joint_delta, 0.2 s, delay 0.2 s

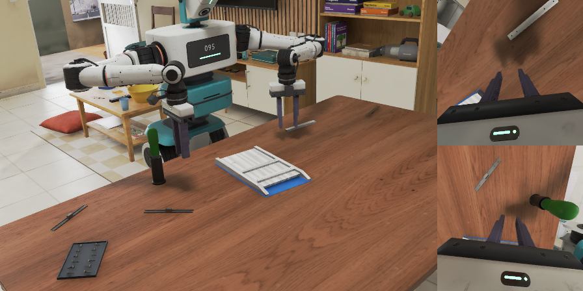R joints 104 71 -101 117 -85 90 -35, 390 -330 128, 0 0 -100, -99 17 0, 32. L joints 75 49 -79 123 81 -94 37, 369 181 69, 1 0 -100, 59 81 0, 47. Torso joints 295. Base. Camera 1553 -1097 722, -73 57 -39, 64 77 -7

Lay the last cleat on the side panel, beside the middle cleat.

R493500495501493491501500 L482650494568501537133504 T507 B500500500
